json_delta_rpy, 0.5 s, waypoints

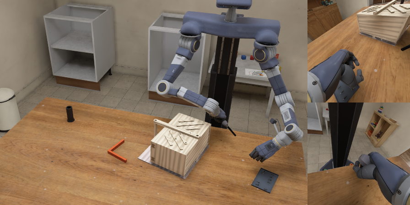R 214 -6 89, -21 -21 -96, -78 62 3, 0, tips 35 64 103, 20 38 68, 5 36 68, -9 33 63, -22 31 61. L 460 244 86, -29 -30 -91, -72 70 0, 4, tips 17 -33 106, 18 -61 108, 6 -43 74, -10 -40 66, -21 -39 59. Base. Camera 1864 80 1230, -81 -23 -53, -28 96 2

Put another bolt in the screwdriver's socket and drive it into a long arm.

{"right": {"position": {"x": 0.1, "y": 0.2, "z": 0.9}, "rotation": {"roll": 0.3, "pitch": -0.2, "yaw": 0.0}, "thumb": {"thumb_x": -1.0, "thumb_y": 0.5, "thumb_z": -0.5}, "index": {"index_x": 0.9, "index_y": 7.0, "index_z": -8.9}, "middle": {"middle_x": -0.2, "middle_y": 8.0, "middle_z": -7.9}, "ring": {"ring_x": -1.2, "ring_y": 10.8, "ring_z": -10.2}, "little": {"little_x": -0.9, "little_y": 10.0, "little_z": -14.0}}, "left": {"position": {"x": 30.6, "y": 26.2, "z": -12.1}, "rotation": {"roll": 1.6, "pitch": -4.1, "yaw": 19.7}, "grip": 0.05, "thumb": {"thumb_x": -0.1, "thumb_y": 0.2, "thumb_z": 0.0}, "index": {"index_x": 0.0, "index_y": -1.0, "index_z": -1.0}, "middle": {"middle_x": -0.3, "middle_y": -0.5, "middle_z": -0.1}, "ring": {"ring_x": -0.1, "ring_y": 0.0, "ring_z": -0.4}, "little": {"little_x": -0.6, "little_y": 0.1, "little_z": -0.6}}}
